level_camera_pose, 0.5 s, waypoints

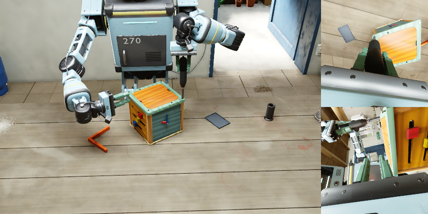R -169 807 1240, 84 -1 54, 1 100 1, 24. L 87 693 1294, 0 100 -1, -100 0 -2, 35. Base. Camera 1049, -1 57 82, 100 2 0
R458702560584499554501600501024 L522673573500600499400500498035 B500500500

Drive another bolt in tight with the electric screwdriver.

R458702560584498554501600501024 L522675573500600499400500498024
